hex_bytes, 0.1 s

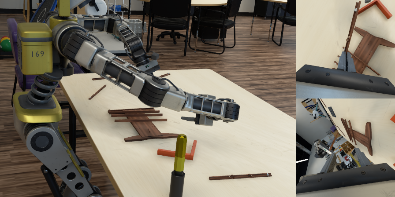R 187 578 1485, -64 28 72, -6 91 -41, 60. L 70 574 1672, 47 86 -20, -76 28 -59, 3. Base. Camera 1481, 2 34 94, 100 -7 0

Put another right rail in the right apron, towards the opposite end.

8018B57186C586882E7458138A986C7C473F62BFFB800800800
